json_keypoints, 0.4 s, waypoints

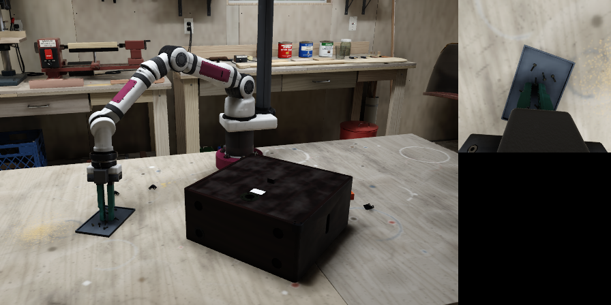R 310 -456 21, 17 -5 -99, -26 -97 0, 11. Camera 1333 -389 553, -91 24 -34, 26 97 0
{"arm": {"points": [290.5, -450.7, 139.4, 314.4, -441.3, 21.1, 306.3, -471.3, 21.2]}}

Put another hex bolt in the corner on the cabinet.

{"arm": {"points": [290.4, -451.5, 134.5, 312.9, -447.4, 16.2, 307.7, -466.8, 16.3]}}
